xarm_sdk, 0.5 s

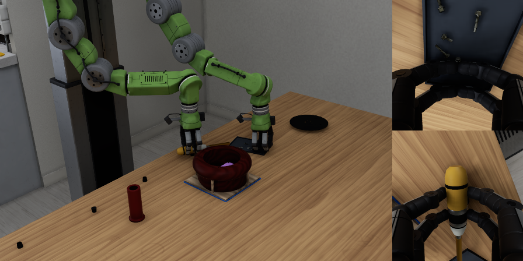R 367 78 36, 0 -1 -100, -86 51 -1, 22, tips 18 -20 145, 18 18 145, -18 19 145, -18 -19 145. L 533 289 1, 8 3 -100, -40 92 -1, 0, tips 18 7 129, 18 -7 129, -18 -6 128, -18 6 128. Base. Camera 1526 -1045 883, -64 64 -43, 72 69 -4
right.set_servo_cartesian([367.0, 78.2, 35.9, -179.6, -0.6, -120.4])
right.set_gripper_position(148)
right.move_thumb(18.5, -19.7, 145.2)
right.move_index(18.4, 18.3, 145.1)
right.move_middle(-18.4, 18.6, 145.0)
right.move_ring(-18.4, -19.4, 145.3)
left.set_servo_cartesian([533.4, 288.8, 0.7, -179.7, 4.8, -156.3])
left.set_gripper_position(0)
left.move_thumb(18.1, 7.0, 129.3)
left.move_index(18.4, -6.6, 129.2)
left.move_middle(-18.4, -5.6, 128.5)
left.move_ring(-18.4, 6.4, 128.5)
base.move(0.0, 0.0, 0.0)

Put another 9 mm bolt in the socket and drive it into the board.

right.set_servo_cartesian([369.5, 81.1, 35.7, -179.6, -0.5, -120.4])
right.set_gripper_position(47)
right.move_thumb(19.3, 8.2, 131.3)
right.move_index(17.4, -20.7, 123.1)
right.move_middle(-19.4, -21.4, 121.0)
right.move_ring(-19.4, 21.6, 120.3)
left.set_servo_cartesian([531.1, 289.5, 15.4, -179.8, 4.4, -154.9])
left.move_thumb(18.1, 0.1, 125.2)
left.move_index(18.4, 5.4, 121.2)
left.move_middle(-18.4, 4.1, 123.3)
left.move_ring(-18.4, -3.4, 123.3)
base.move(-0.1, -0.1, 0.0)
